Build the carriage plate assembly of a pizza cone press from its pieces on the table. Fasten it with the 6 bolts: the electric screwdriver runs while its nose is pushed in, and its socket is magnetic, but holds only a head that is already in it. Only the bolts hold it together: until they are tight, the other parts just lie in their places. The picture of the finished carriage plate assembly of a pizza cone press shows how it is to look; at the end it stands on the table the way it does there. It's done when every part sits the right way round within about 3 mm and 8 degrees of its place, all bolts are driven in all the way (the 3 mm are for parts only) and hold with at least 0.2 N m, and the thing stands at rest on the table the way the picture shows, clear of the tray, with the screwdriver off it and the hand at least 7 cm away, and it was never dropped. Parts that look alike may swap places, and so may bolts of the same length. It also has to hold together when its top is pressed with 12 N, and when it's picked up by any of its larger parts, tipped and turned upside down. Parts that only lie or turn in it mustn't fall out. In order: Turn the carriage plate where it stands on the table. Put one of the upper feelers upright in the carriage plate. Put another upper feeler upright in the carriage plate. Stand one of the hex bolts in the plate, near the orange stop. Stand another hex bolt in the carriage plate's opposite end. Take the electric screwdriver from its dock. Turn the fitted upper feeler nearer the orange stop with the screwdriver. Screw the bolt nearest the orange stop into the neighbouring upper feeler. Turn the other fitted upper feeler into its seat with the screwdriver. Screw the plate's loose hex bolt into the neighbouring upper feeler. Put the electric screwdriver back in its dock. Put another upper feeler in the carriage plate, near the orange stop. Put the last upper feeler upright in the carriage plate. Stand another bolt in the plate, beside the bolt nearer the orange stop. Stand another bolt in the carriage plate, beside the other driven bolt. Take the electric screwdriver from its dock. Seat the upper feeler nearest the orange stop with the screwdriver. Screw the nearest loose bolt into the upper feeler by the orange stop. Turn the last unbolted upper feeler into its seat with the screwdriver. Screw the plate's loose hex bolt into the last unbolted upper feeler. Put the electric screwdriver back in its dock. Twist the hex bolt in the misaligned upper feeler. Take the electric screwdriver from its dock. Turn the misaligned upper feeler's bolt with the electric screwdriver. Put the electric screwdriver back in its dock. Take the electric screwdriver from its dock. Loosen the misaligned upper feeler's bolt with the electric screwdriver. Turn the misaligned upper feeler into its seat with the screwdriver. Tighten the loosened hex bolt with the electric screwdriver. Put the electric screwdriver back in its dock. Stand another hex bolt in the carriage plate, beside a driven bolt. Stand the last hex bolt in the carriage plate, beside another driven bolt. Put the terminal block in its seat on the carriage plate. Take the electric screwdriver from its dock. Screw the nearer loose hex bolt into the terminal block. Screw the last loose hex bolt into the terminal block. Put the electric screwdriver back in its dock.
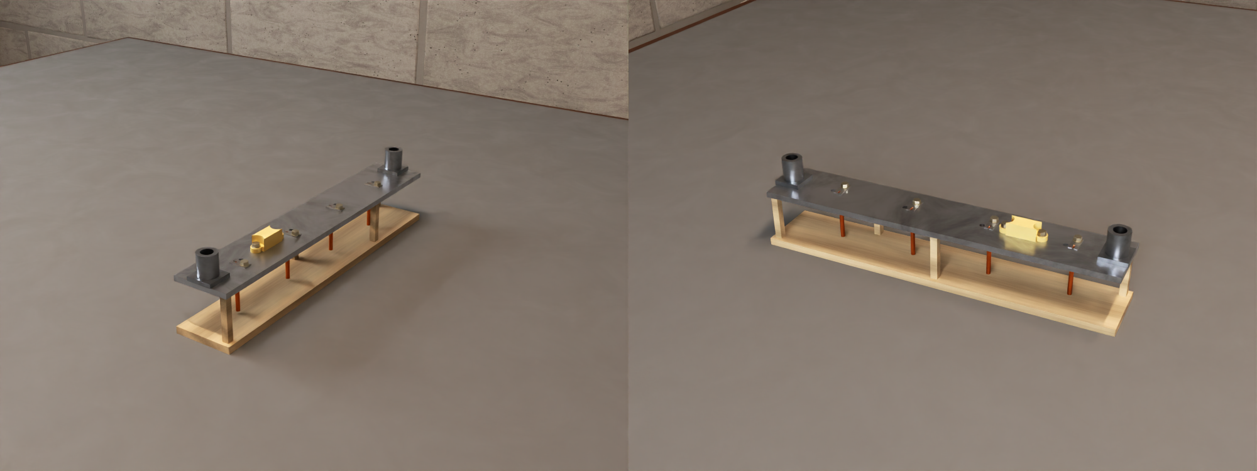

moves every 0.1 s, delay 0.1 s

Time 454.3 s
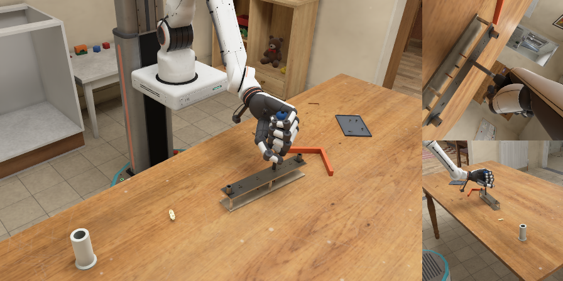C534 R541641443474521406596514477000t549591645i529559591m508555592r486551585l468549581e490536563

Rm499509493
hold
hold
hold
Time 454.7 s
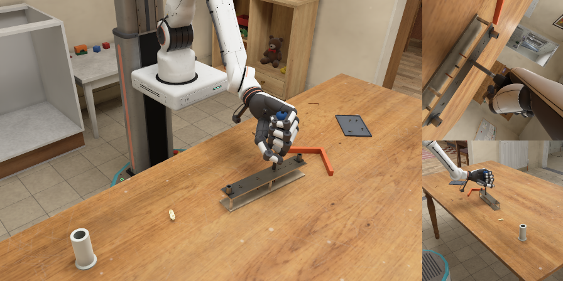C534 R541641443474521406596514477000t549591645i529559591m507555593r486551585l468549581e490536563

Ri501508493
hold
Rm500509493
hold
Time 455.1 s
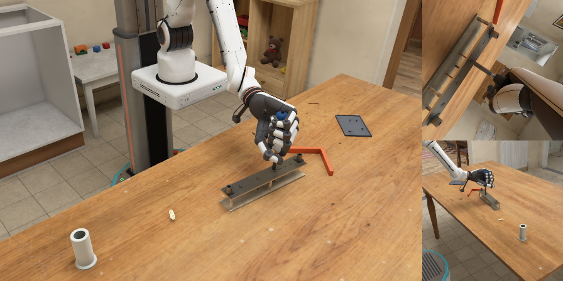C534 R541641443474521406596514477000t549591645i529559591m507555593r486551585l468549581e490536563

hold
hold
hold
hold
